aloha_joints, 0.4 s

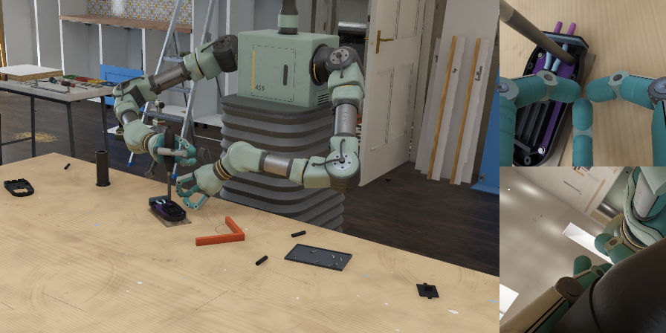R joints 51 52 -81 107 -9 30 -39, 451 -43 183, 17 98 0, -98 17 -1, 26, tips 0 27 135, 15 12 154, -14 8 155. L joints 45 28 -75 111 -144 53 -103, 426 -81 41, 20 -75 -63, -96 -27 1, 7, tips 0 12 133, 10 -6 132, -10 -6 132. Torso joints 352. Base. Camera 1780 1125 689, -78 -56 -29, -59 81 3
[0.785, 0.481, -1.304, 1.935, -2.515, 0.920, -1.789, 0.05, 0.000, 0.012, 0.133, 0.010, -0.006, 0.132, -0.010, -0.006, 0.132, 0.898, 0.900, -1.410, 1.866, -0.159, 0.531, -0.680, 0.18, 0.000, 0.027, 0.135, 0.015, 0.012, 0.154, -0.014, 0.008, 0.155, 0.352, 0.000, 0.000, 0.000]

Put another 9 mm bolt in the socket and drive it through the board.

[0.786, 0.480, -1.304, 1.934, -2.514, 0.920, -1.790, 0.06, 0.000, 0.012, 0.133, 0.010, -0.006, 0.133, -0.010, -0.006, 0.132, 0.875, 0.893, -1.402, 1.849, -0.157, 0.542, -0.693, 0.19, 0.005, 0.035, 0.128, 0.012, 0.009, 0.154, -0.014, 0.002, 0.154, 0.352, 0.000, 0.000, 0.000]
